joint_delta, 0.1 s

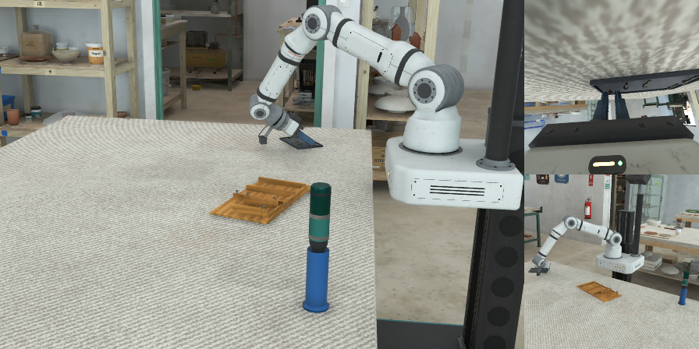R joints 36 64 81 -49 74 -32, 402 -445 781, -72 -38 -58, 46 -89 0, 11. Torso joints 480. Base. Camera 301 1738 1335, 11 -95 -30, -99 -12 1

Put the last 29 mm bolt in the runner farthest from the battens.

R501502502497496501500 B500500500
